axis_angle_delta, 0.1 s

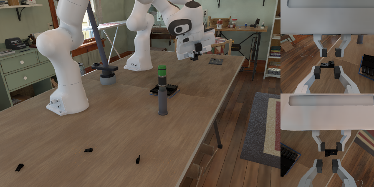R 526 139 958, -4 45 -89, 81 53 23, 19. L 519 176 936, 57 -82 -8, -81 -54 -23, 27. Camera 875 -1063 1251, -47 79 -39, 87 49 -6

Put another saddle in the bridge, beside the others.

right position: -0.1 0.4 -0.6; rotation: 1.00 -0.07 -0.01 0.5
left position: 0.0 0.0 0.0; gripper: 1.7
